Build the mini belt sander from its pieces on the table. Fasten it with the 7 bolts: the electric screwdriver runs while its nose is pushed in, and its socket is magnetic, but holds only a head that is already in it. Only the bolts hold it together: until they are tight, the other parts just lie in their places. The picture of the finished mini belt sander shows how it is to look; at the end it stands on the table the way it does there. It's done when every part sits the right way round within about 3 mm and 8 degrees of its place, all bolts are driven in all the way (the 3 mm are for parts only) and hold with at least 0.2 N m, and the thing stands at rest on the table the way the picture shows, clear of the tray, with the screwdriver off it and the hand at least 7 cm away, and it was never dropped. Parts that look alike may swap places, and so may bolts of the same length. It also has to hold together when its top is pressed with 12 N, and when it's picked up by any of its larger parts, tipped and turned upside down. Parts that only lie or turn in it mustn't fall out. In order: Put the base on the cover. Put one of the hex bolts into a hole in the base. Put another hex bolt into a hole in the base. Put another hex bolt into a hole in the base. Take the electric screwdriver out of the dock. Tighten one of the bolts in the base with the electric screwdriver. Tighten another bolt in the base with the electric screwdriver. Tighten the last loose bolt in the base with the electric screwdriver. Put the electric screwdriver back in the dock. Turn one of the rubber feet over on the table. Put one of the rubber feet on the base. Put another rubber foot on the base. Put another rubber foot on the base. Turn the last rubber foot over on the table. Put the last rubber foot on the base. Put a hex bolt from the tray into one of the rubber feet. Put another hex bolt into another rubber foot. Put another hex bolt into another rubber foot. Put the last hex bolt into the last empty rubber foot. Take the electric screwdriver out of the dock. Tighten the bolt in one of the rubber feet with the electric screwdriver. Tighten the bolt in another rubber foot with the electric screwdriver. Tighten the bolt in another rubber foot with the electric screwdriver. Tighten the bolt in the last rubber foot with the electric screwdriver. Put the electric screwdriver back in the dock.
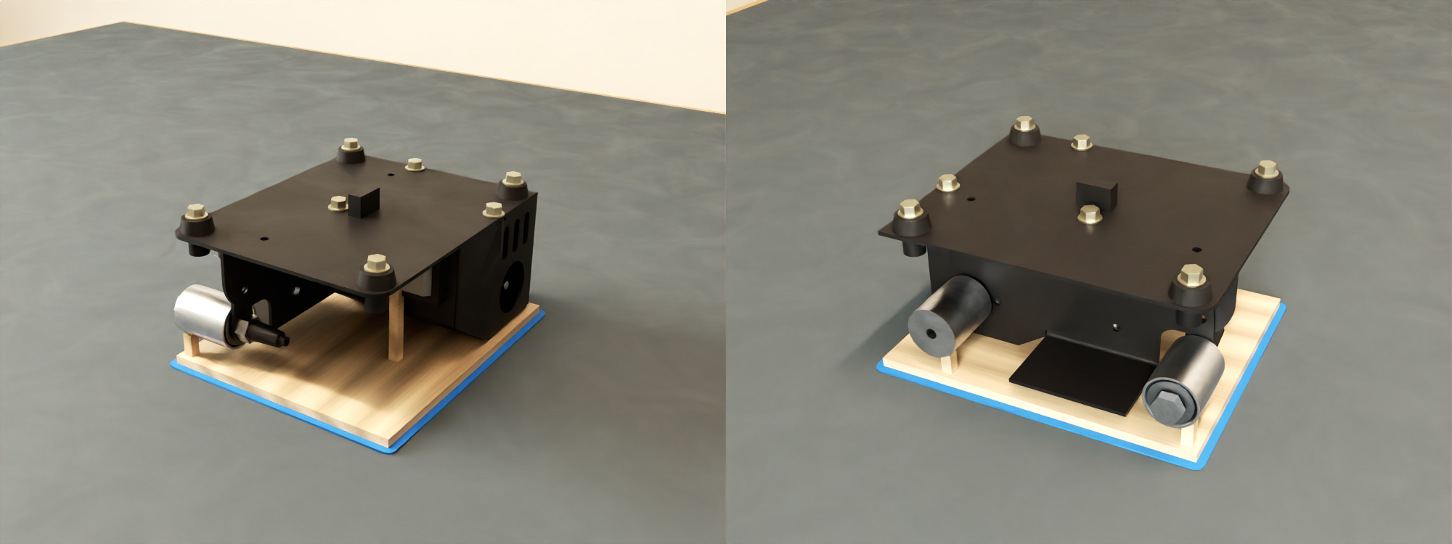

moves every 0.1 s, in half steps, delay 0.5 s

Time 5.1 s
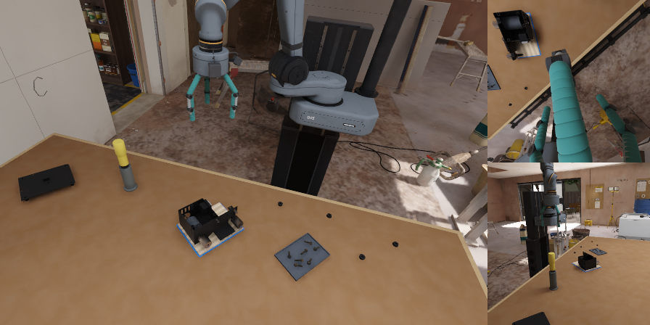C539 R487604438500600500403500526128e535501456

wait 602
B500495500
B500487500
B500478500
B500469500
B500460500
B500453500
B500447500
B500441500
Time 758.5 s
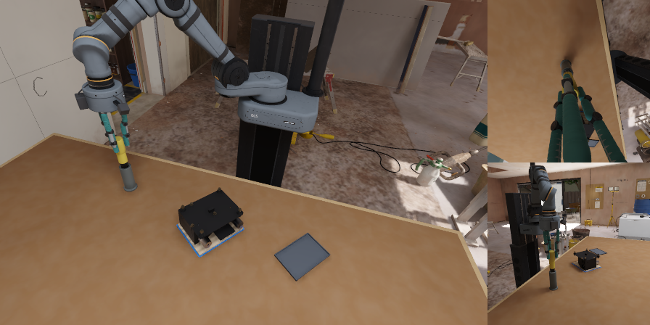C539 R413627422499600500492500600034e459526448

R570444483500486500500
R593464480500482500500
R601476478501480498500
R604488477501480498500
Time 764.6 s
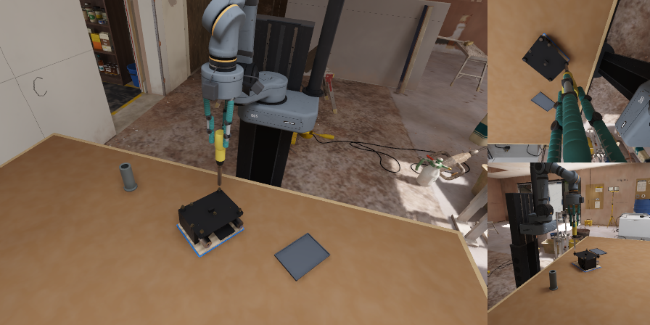C539 R497604403500600499440501580034e508508457

hold
R500502500
R500504500
hold
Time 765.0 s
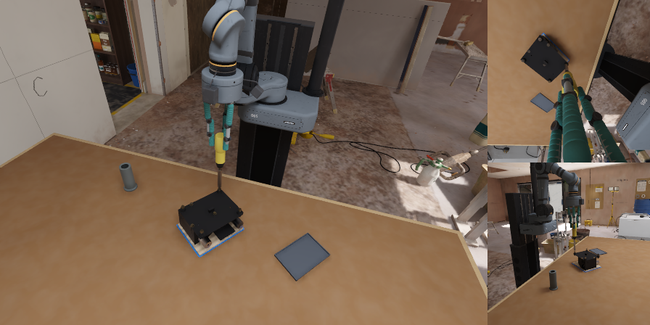C539 R497607403500600499440501580034e508508456

R500502500
hold
hold
hold
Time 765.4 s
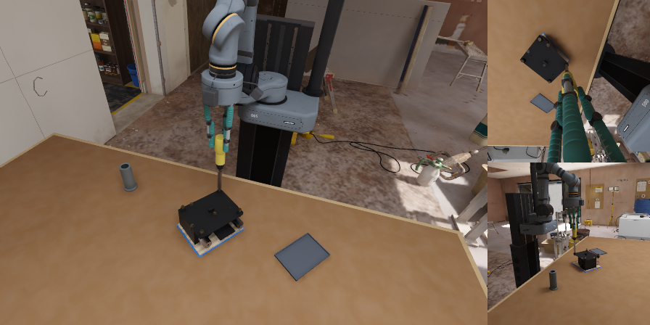C539 R497608403500600499440501580034e508508456

hold
Re514498499
hold
hold
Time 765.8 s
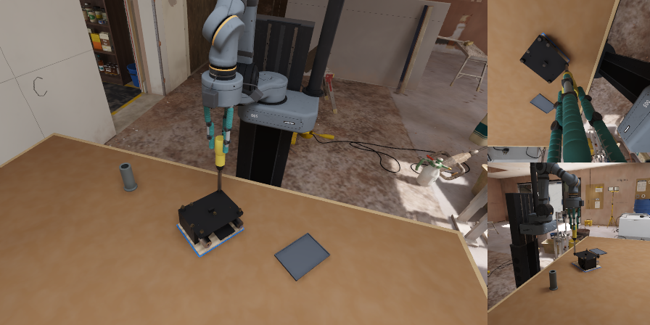C539 R497609403500600499440501580034e508508455

hold
hold
hold
hold
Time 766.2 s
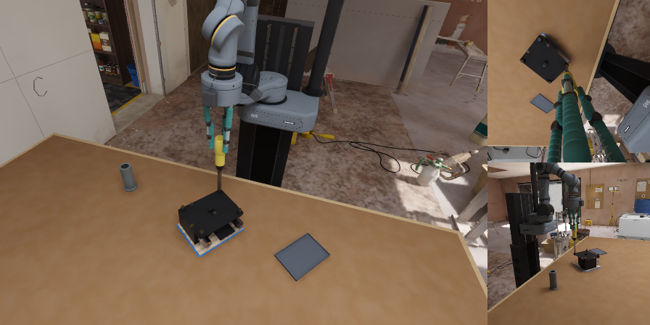C539 R497609403500600499440501580034e509508455

hold
hold
hold
hold
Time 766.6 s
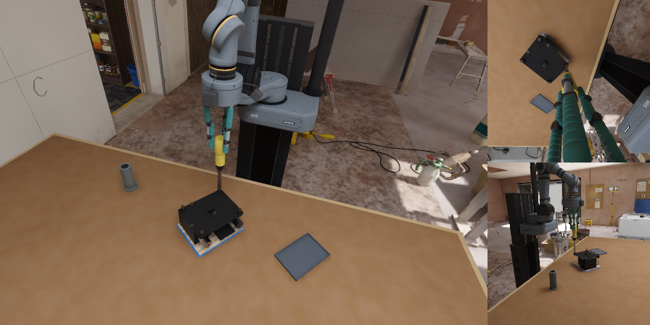C539 R497609403500600499440501580034e510508455

hold
hold
hold
hold
hold
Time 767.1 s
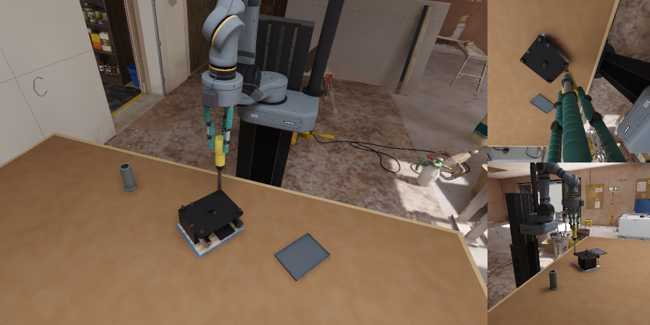C539 R497609403500600499440501580034e510508455

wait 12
R501498503
R501500503
R501502503
hold
R500500500
R500500500
R500502500
hold
hold
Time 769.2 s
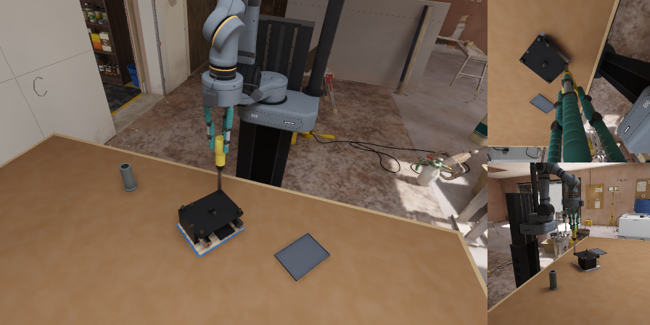C539 R497609403500600499440501580034e510508455

hold
hold
hold
Re511500497
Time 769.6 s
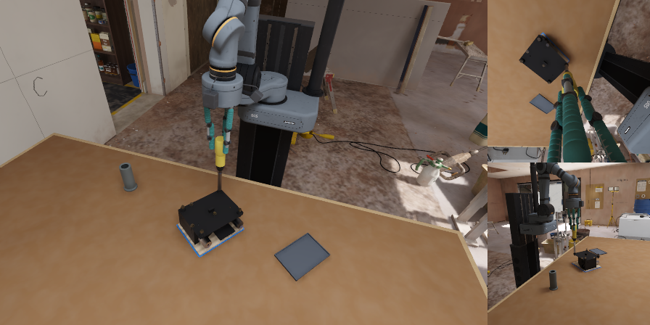C539 R497609403500600499440501580034e510508455

hold
hold
hold
hold
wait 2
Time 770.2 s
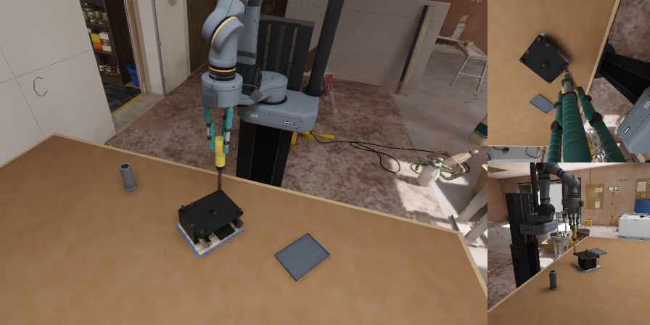C539 R497609403500600499440501580034e511508454

hold
hold
hold
hold
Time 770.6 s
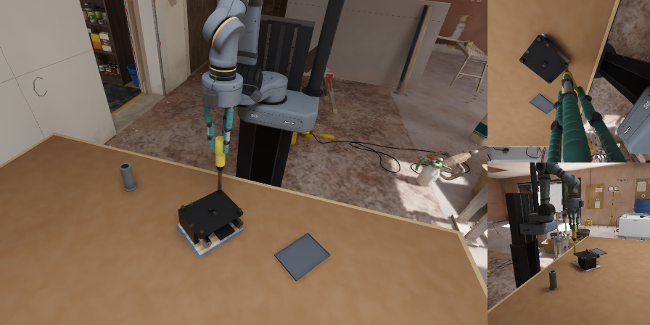C539 R497609403500600498440501580034e511508455

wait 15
R502502501
hold
hold
hold
hold
hold
hold
hold
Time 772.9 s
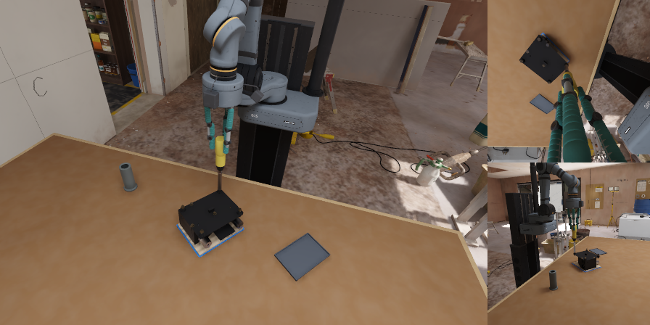C539 R497609403499600498440501580034e511508455

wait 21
R500504500
R500508500
R499510502
R499510502
R498510499
hold
hold
R500508500
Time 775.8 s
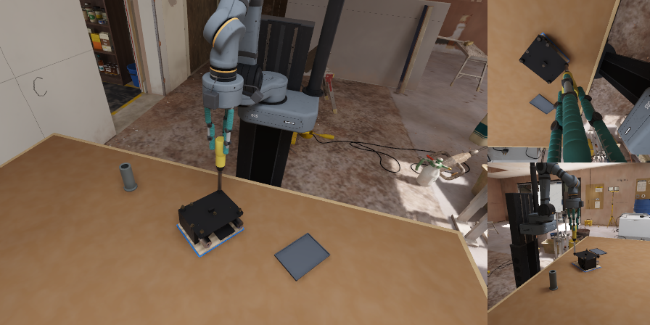C539 R497610403500600498440501580034e511508454

hold
hold
R500508500
hold
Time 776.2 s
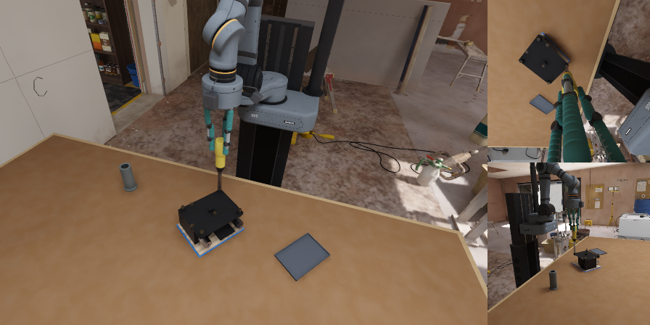C539 R497610403500600499440501580034e511508454

R500508500
hold
R500508500
hold
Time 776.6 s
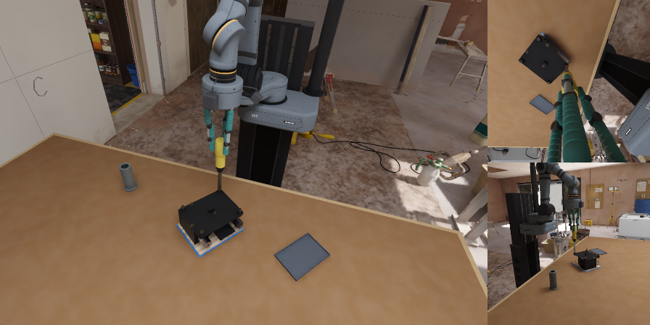C539 R497611403500600499440501580034e511508454

R500508500
hold
R500510500
hold
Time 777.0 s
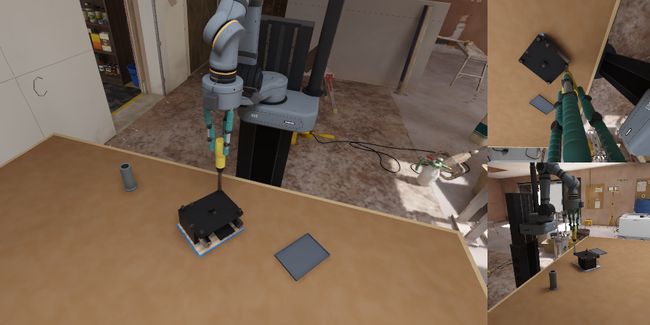C539 R497611403500600499440501580034e511508454

hold
R500510500
hold
R500510500
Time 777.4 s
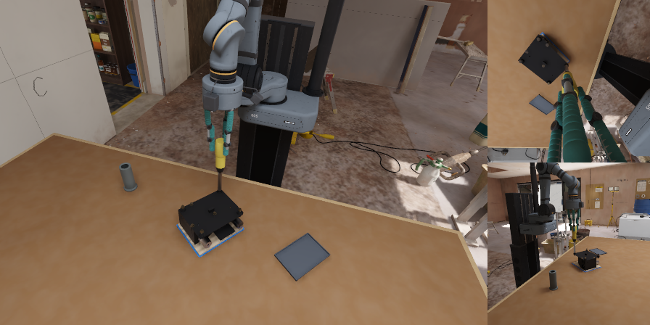C539 R497611403500600499440501580034e511508453

hold
R500510500
hold
R500510500
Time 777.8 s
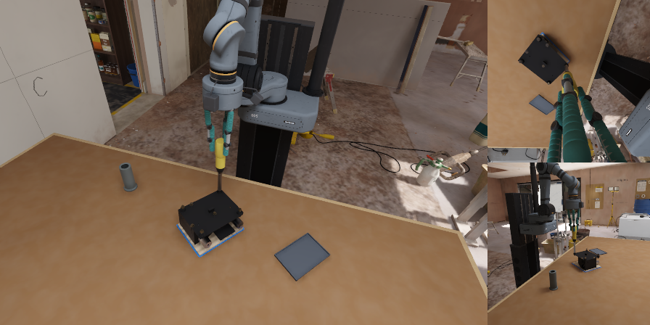C539 R497611403500600499440501580034e511508453

hold
R500510500
hold
R500510500
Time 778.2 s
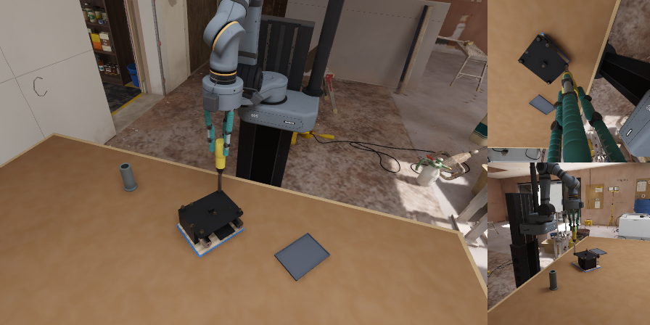C539 R497611403500600499440501580034e511508453

hold
hold
hold
hold
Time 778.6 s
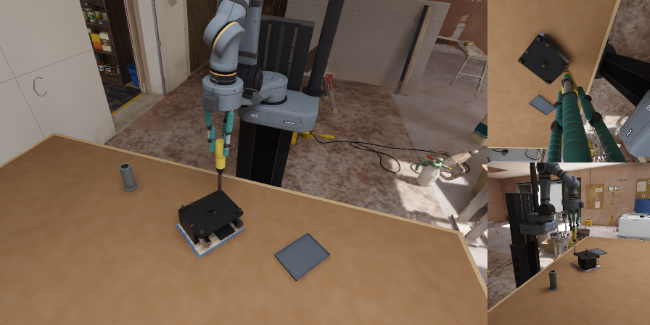C539 R497612403500600499440501580034e511508453

hold
hold
hold
hold
